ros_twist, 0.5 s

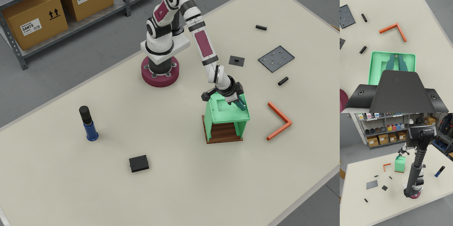R 435 56 958, 23 45 -86, 85 -53 -5, 12. Camera 899 -643 2135, -43 33 -84, 61 79 0

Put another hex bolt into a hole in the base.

twist: {linear: {x: -0.004, y: -0.005, z: 0.014}, angular: {x: 0.00, y: 0.00, z: 0.00}}
gripper: {position: 0.015}
